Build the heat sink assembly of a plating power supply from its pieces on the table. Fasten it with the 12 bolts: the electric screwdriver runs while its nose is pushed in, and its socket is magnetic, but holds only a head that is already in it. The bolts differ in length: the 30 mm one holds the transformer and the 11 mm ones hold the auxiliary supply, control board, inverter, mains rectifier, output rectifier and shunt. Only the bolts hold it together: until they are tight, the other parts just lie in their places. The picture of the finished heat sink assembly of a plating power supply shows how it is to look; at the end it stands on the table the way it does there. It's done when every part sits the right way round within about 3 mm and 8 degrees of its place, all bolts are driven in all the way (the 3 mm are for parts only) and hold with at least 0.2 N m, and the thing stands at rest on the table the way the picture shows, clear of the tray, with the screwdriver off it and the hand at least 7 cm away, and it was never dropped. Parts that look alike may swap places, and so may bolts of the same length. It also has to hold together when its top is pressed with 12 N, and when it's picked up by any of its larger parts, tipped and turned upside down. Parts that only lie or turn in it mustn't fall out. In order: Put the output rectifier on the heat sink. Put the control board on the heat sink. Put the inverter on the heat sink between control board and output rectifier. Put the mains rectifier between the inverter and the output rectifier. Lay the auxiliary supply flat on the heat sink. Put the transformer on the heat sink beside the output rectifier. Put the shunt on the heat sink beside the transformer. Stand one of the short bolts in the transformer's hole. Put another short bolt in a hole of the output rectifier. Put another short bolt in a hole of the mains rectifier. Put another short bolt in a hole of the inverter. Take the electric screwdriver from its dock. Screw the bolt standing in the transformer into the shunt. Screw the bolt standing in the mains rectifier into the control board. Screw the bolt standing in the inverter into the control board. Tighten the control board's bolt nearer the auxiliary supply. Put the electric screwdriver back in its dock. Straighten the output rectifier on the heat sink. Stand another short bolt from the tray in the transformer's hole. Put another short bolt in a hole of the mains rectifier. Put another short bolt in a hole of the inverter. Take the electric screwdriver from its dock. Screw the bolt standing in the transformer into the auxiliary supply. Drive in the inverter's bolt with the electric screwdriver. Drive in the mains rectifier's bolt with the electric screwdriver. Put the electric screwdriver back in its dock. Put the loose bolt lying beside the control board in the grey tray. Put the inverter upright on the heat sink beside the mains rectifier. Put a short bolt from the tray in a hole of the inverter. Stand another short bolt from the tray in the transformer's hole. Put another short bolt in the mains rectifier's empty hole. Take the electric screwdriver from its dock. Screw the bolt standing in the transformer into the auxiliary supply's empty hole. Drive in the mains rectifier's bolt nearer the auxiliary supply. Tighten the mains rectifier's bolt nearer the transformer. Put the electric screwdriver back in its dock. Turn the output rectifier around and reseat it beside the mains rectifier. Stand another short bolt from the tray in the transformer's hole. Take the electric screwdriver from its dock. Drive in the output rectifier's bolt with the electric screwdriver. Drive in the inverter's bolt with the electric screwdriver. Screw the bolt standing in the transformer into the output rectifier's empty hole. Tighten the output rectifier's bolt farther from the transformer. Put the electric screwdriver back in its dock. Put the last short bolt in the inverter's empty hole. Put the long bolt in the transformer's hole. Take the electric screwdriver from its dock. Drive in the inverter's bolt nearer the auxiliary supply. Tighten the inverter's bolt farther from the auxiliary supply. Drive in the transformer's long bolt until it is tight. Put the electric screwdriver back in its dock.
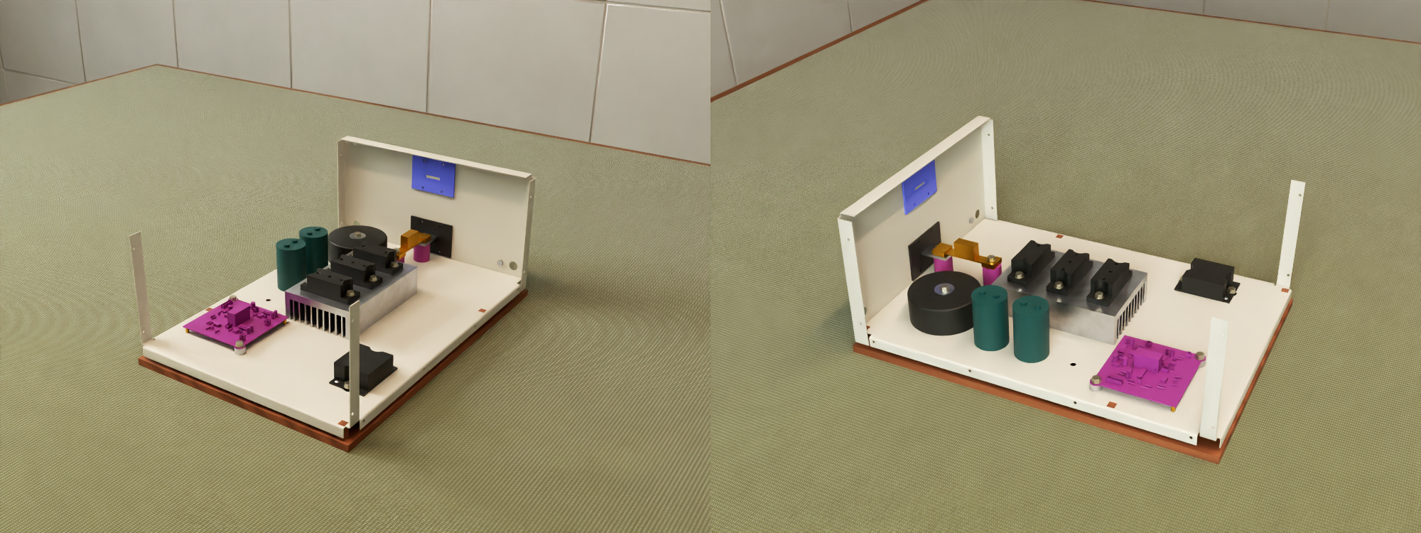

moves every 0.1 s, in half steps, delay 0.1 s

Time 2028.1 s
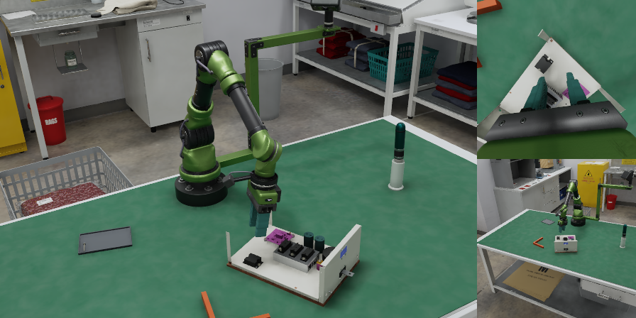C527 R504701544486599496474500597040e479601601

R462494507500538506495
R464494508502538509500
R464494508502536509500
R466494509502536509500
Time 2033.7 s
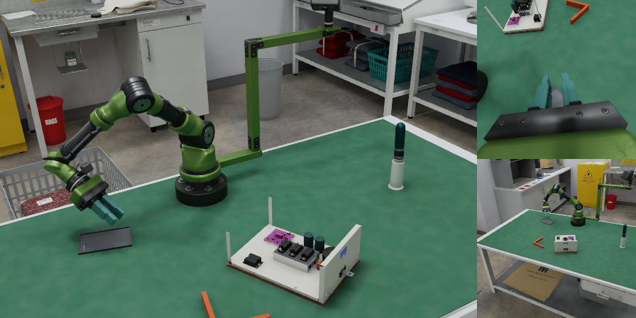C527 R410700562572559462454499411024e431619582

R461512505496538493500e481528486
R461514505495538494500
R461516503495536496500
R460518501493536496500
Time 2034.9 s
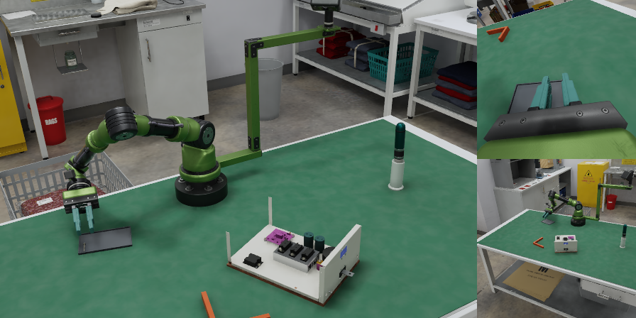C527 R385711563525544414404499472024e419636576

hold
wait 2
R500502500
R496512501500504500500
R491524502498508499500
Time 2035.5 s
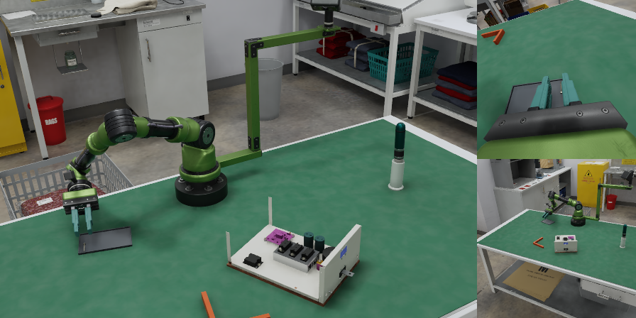C527 R385712563522543413403500475024e418638576

R494524500
R496518499500504500500
R498510499
hold
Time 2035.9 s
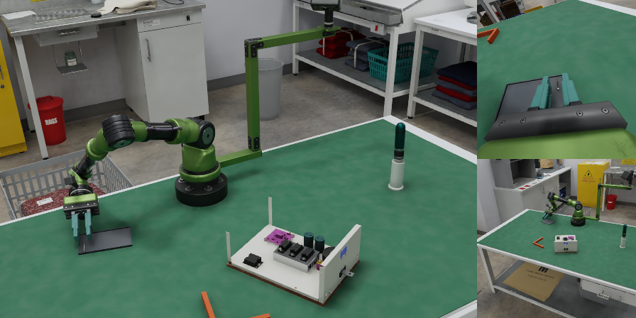C527 R383716563519543411402500479024e417642575

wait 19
R500500500500500500495
hold
hold
hold
R500500500500500500495
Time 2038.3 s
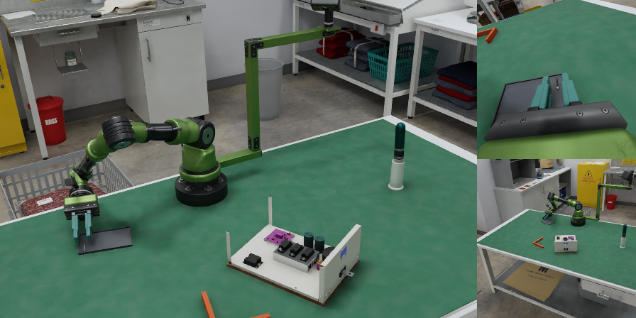C527 R383717563519543412402500479020e417642575

hold
R500500500500500500495
hold
hold
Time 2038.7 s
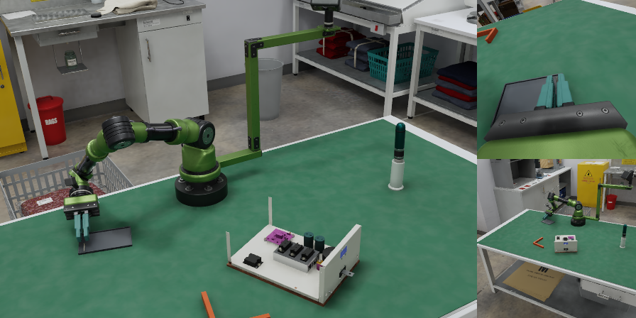C527 R383717563519543412402500479009e417642575

R502504501499498504500e501508496
R502510501498498508500
R502512501497498510500e503518490
R502510501498498508500
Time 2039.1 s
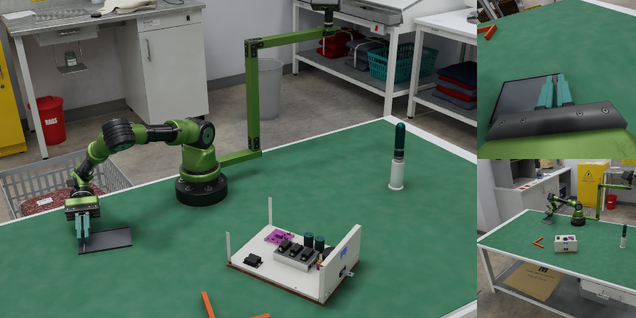C527 R384718563518542411402496478009e417643574

hold
R500502500499500502500
hold
hold
hold
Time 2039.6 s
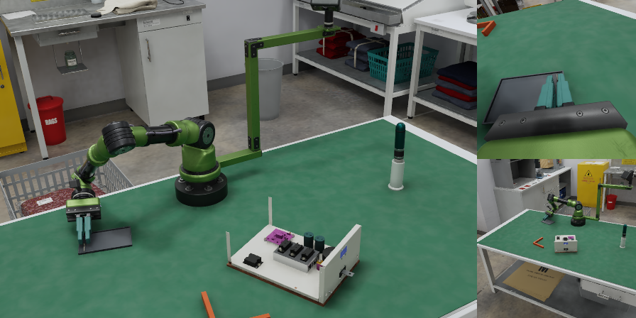C527 R384719563517542411403493478009e417645573

hold
hold
R501500498
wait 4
R500500500500500500497
hold
hold
R500500500500500500508
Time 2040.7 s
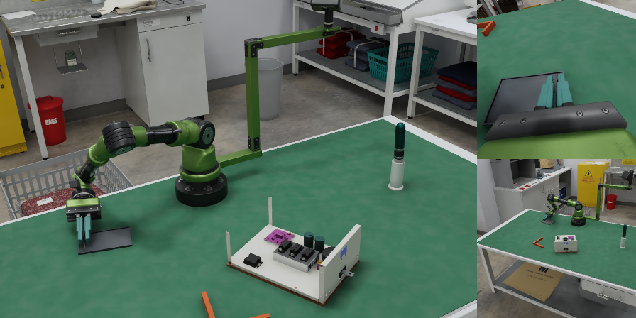C527 R384719563517542411403493478009e417645573

R500500500500500500497
hold
hold
R500500500500500500497
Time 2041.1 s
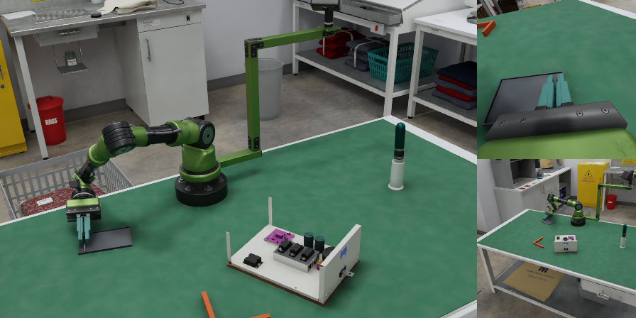C527 R384719563517542411403493478007e417645573

hold
hold
hold
R500500500500500500508
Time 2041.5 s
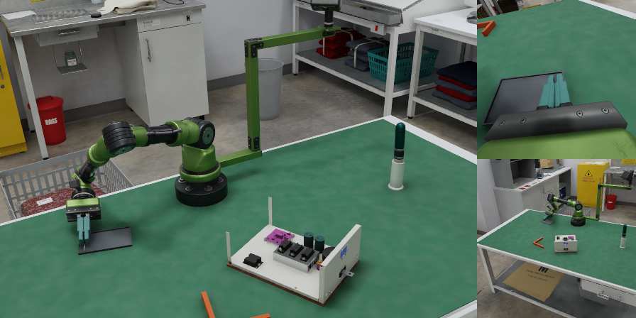C527 R384719563517542411403493478005e417645573

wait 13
R500500500500500500506
R500496500
R500490500
R500482500
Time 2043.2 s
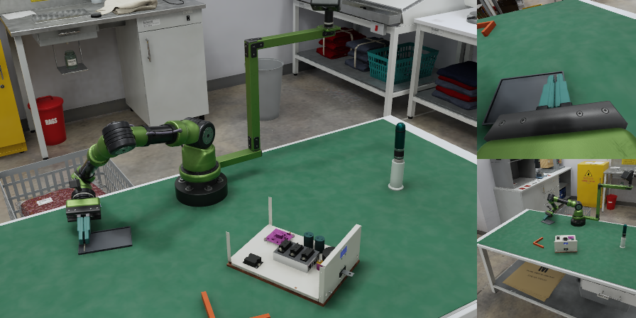C527 R384719563517542411403493478005e417645573

R502480501
R510480501502494501500
R521480500504488499500
R534478498508480500500
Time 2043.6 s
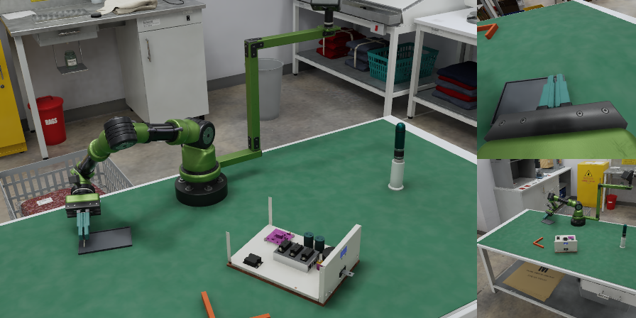C527 R385715563518543412403493476005e419641574

R547476495512472502500
R554476495514468502500
R557474496514466502500
R557472496514466502500
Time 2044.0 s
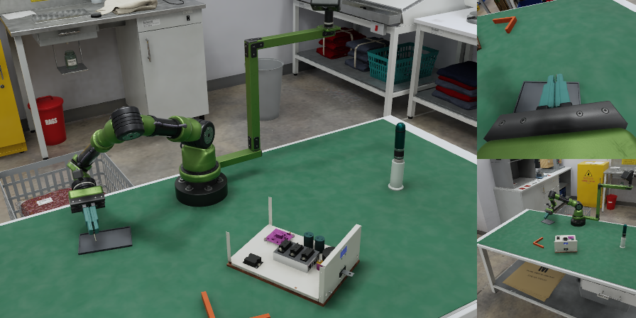C527 R394710562533550420409494458005e425634573

R556472496514466502500
R555476491512466502500
R553478489511466503500e552478495
R552480488510466507500
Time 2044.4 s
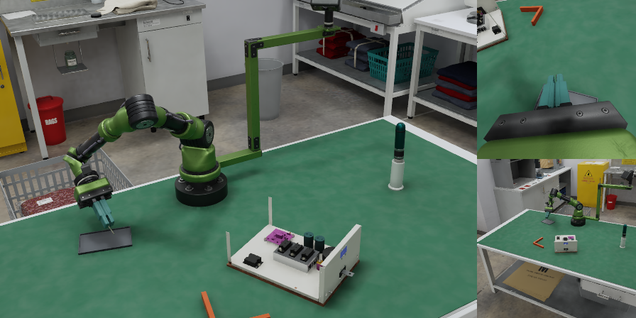C527 R406704561550558436422498437005e435627573

R550484488507466511500
R548486485507466511500
R546486485507466511500
R544486484507466511500
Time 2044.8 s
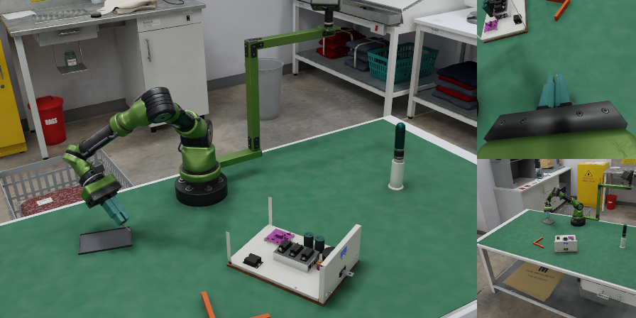C527 R417701559560566455441498419005e447622572

R544486486507466511500
R544488486507466511500
R543490488505466512500e551494503
R541492489503466511500
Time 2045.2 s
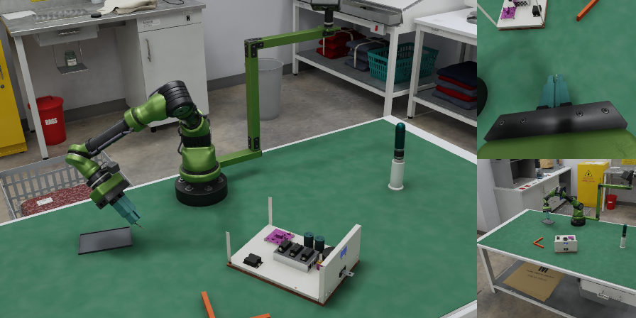C527 R426698556563573474463499407005e458619573

R538496491502466513500
R537496488502466513500
R537494488502466513500
R537494488500466513500
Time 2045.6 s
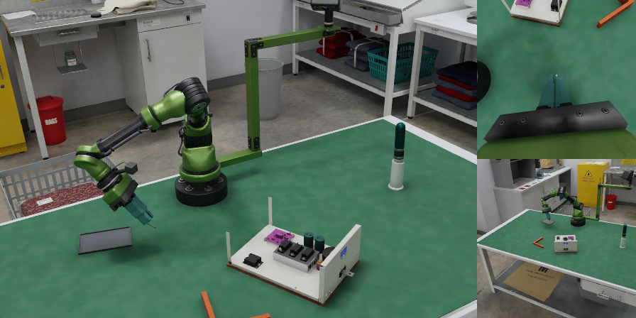C527 R435697553560580492488499401005e468618575

R537496488500466513500
R538498491498466512500
R537500494498466512500e546498514
R537500494496466513500
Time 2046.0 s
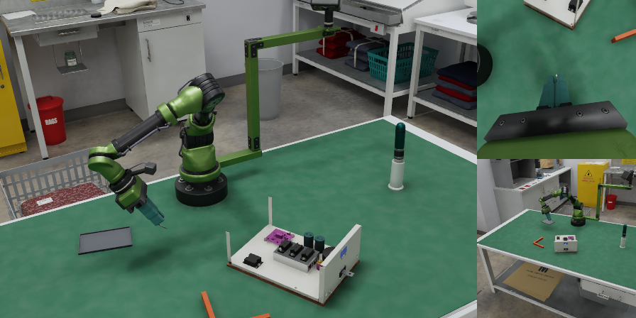C527 R443696551552585506514499401005e477617578

R539502495496466513500
R539502495495468511500
R539502495495468511500
R543502496494466513500
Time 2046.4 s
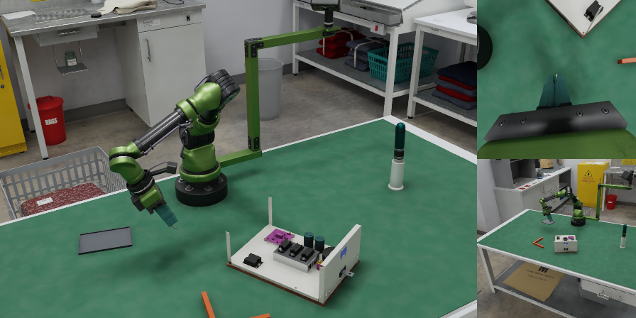C527 R451696550541590515538499407005e487616582

R547502497494466513500
R554502500493466510500e550500536
R560502501493466510500
R568500504491466510500
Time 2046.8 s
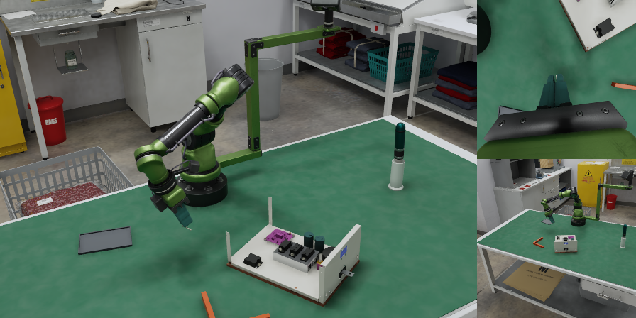C527 R461696549528594520560499420005e496615589

R572500505491466508500
R573500507491466508500
R573502507491466508500
R570502504489468507500e540506554
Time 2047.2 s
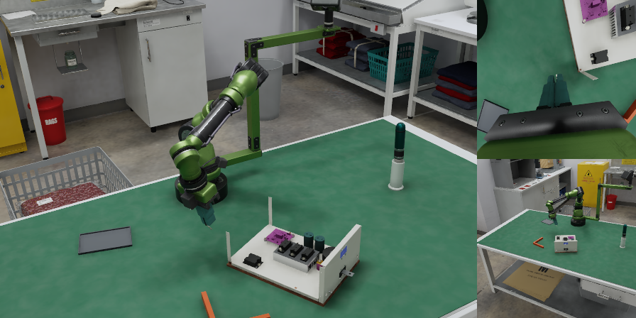C527 R476697550516597519578499438005e506614600

R565502501488468507500
R560504495488466505500
R555504491488466505500
R551504490486466504500
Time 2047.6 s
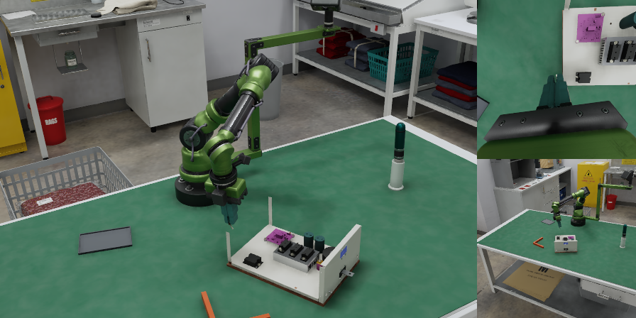C527 R490697551507599514591499459005e513615611

R550504488487466502500
R550504488487466502500
R550502486487466502500
R552502486487466502500
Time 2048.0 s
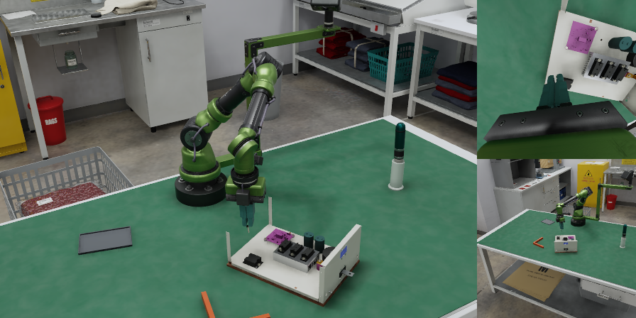C527 R501698548502600505599499484005e515616616

R552502486485466500500e512508522
R552504486486466498500
R550504486486466498500e498494512
R550506488486466498500e486484506
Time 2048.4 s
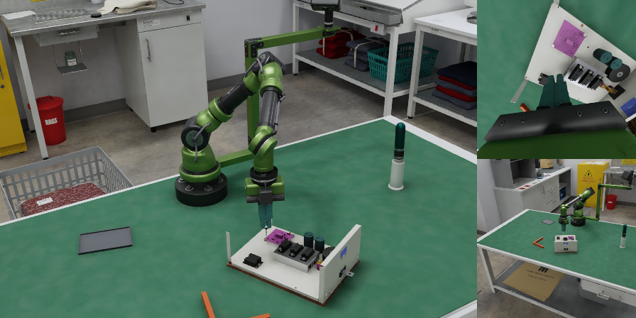C527 R512699545501600495600499509005e518617621

R552504488487466496500e480480502
R553504489487466496500e480480498
R553504489487468496500e479482494
R553502489487468494500e478482491
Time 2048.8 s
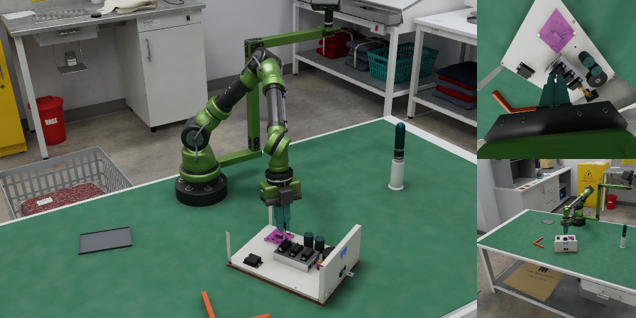C527 R523700542506599486594499534005e514614621

R554500487488466492500
R554498487488466492500
R553498489490466493500
R553500489490466491500
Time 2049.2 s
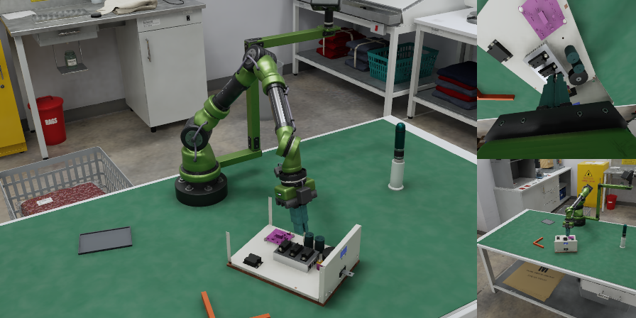C527 R535700540514597480582500557005e511611619

R553500489490466491500
R551504490490468491500
R544510492490472491500
R533518495493480494500
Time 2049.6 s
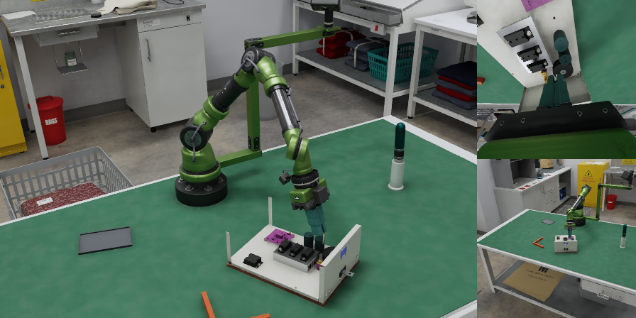C527 R546700537526594478566500575005e510611616

R521524498497488497500
R511522499
R502518499498498499500
hold
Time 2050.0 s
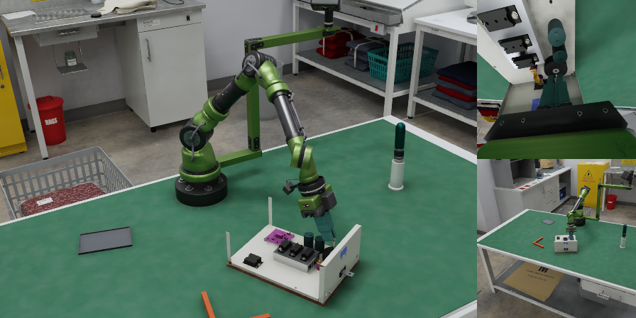C527 R551705536531593478558500582005e511613612

R499504502
hold
R500500500
hold
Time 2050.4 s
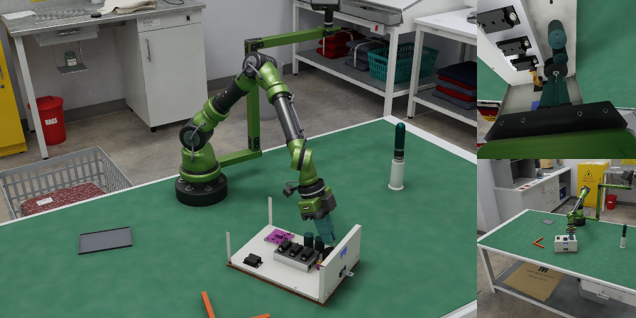C527 R551706537531592477557501582005e511613612

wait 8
R498504501
R498506501
hold
hold
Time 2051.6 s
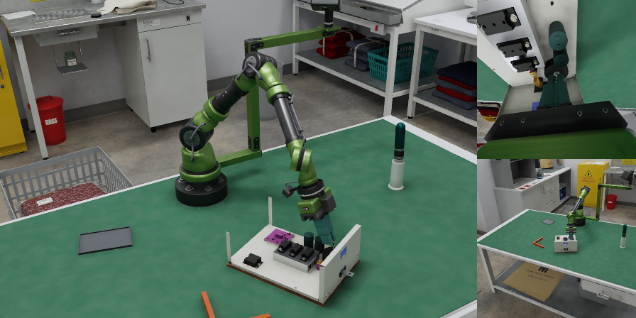C527 R551707537531592477557501582005e511613612

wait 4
R500502500
R500504500
R500506500
hold
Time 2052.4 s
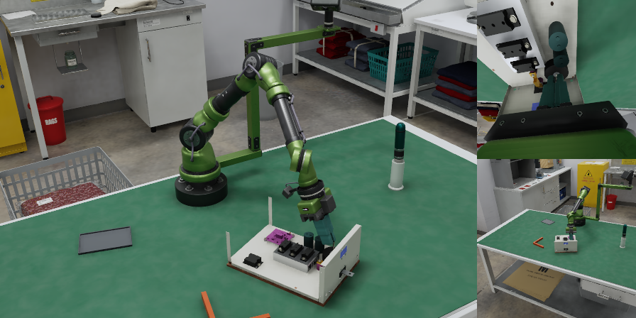C527 R551707537531592477557501582005e511613612

R499504502
hold
hold
hold
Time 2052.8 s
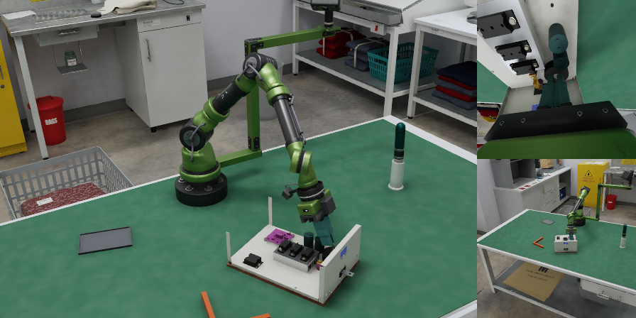C527 R550708537531592477557501582005e511614612

R501500498
hold
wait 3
R500504500
R500508500
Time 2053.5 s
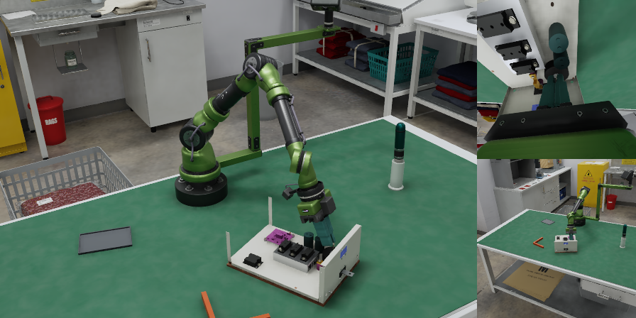C527 R551708537531592477557501582005e511614611

R500512500
R500512500
R500512500
R500508500
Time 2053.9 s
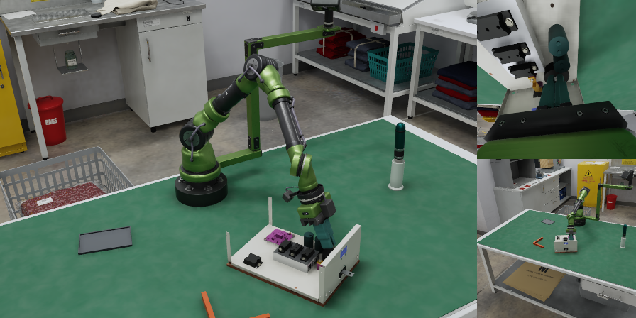C527 R551711537531592477557501582005e512614611

R500504500
R500504500
R500506500
R500506500
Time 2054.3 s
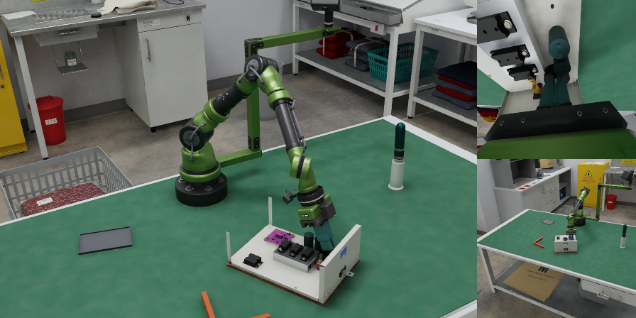C527 R551712537531592477558501582005e512615610

hold
hold
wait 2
Re443474454
R500500500500500500509
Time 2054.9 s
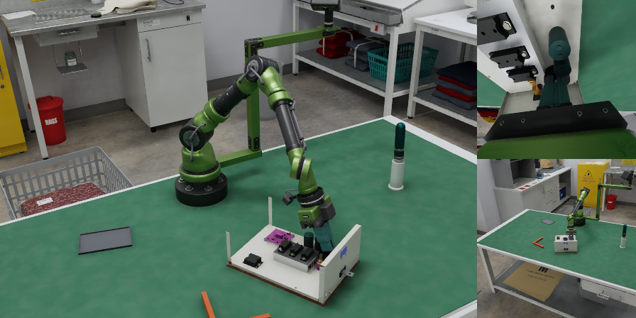C527 R551712537531592477557501582005e512615610

hold
R502498501
R500498500
hold
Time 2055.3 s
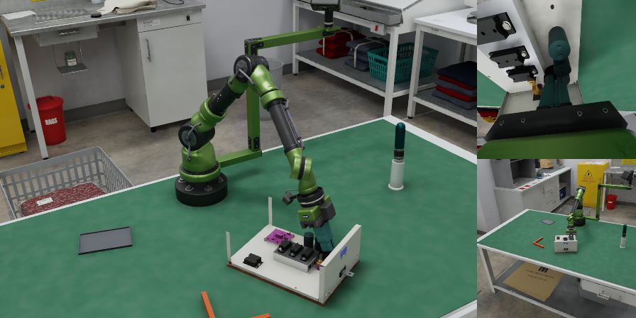C527 R551712537531592477558501582005e505612604

hold
hold
R500500500500500500509
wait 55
R500500500500500500515
R500500500500500500507
hold
hold
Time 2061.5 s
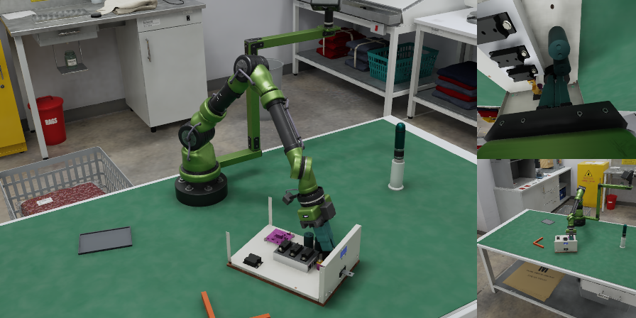C527 R551712537531592477558501582008e505612604

hold
R500494500
R500488500
R500482500
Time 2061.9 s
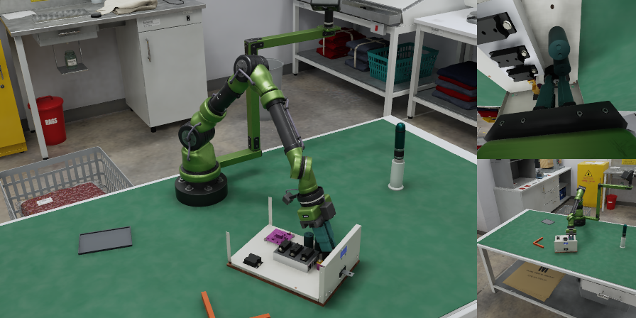C527 R551712537531592477558501582012e505612604

R499476502500500500505
R505476506502504499500
R509480513504510499500
R517482526509518498500
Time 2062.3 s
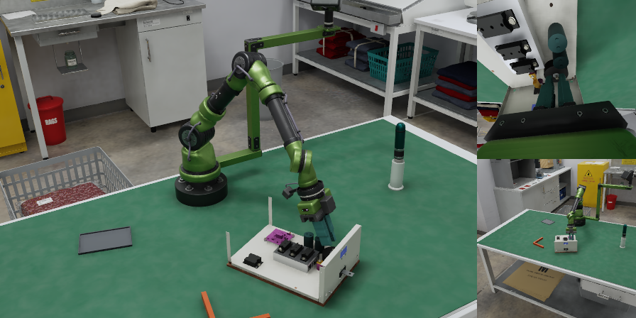C527 R551707537531592478558500581012e504610606

R525482535511524497510
R529480542511530497500
R528478546513532498500
R528478546514532496500
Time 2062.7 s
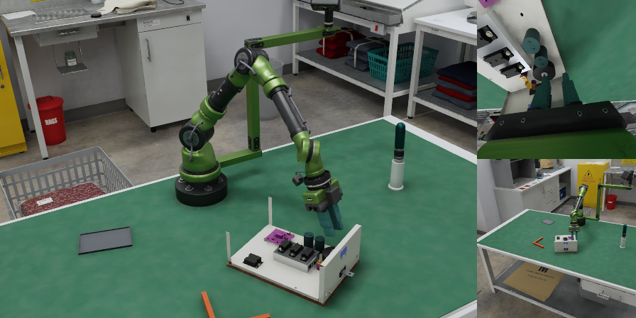C527 R556703544529594479571494570025e506609613

R530478547514532496508
R532478547514534496500
R532476547516534496500e497494522
R529478548516532496500e488490511
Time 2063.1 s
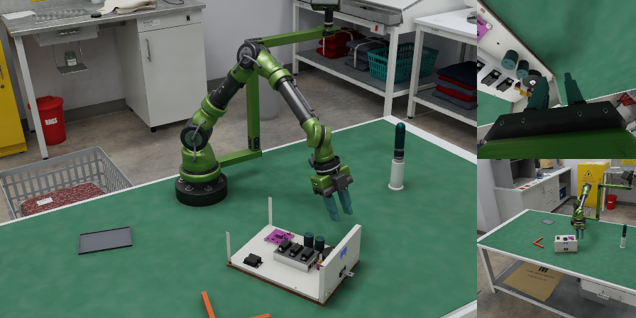C527 R562698554527595482586485550033e508608621

R527478548514532496508e485488508
R529478548514534496500e487490509
R529478548514534496500e489492507
R529478548516532496500e490492505
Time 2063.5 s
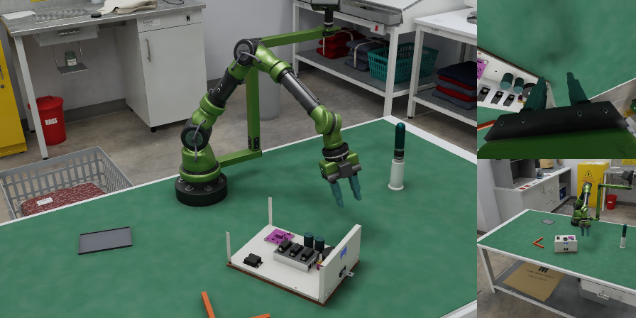C527 R568693565526596486594478525041e505606623

R529478548516532496508e491494502
R532478547514534496500e492494500
R533476550514534496500e494496500
R534474548514534496500e496498501
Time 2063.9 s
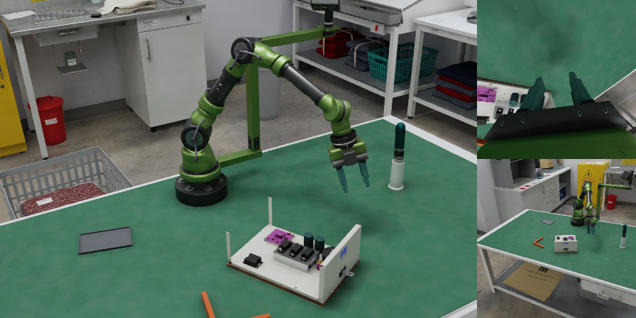C527 R575689575526596490597474499049e503605624

R532474547516534496507e496498499
R530476547516532496500e497498497
R529476548514532496500e497498497
R531478549514534496500e498500499
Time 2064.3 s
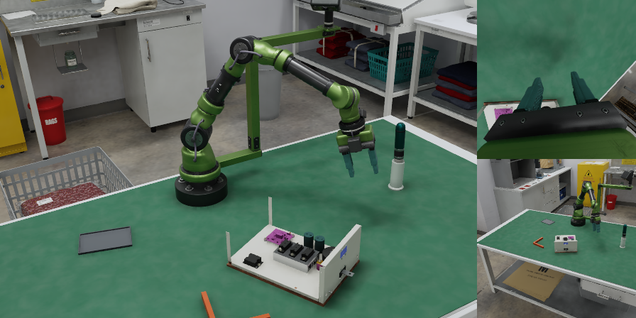C527 R582683586526596494592473473056e502604624

R531478549514534496504
R531478549514532496500e504502501
R531476549514532496500
R530476547516534496500e505504497
